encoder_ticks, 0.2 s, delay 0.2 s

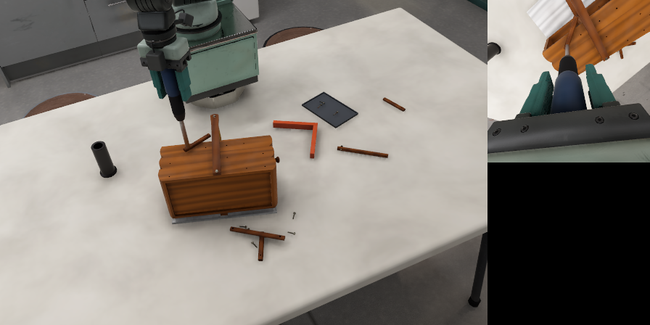R joints 8 17 -20 114 11 46 8, 392 -199 319, 10 0 -100, 68 73 7, 48. Camera 1240 -337 920, -67 22 -70, 39 92 -8
2137,2237,1824,3350,2177,2567,2144,48

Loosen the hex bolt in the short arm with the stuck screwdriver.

2170,2240,1858,3339,2168,2582,1989,48
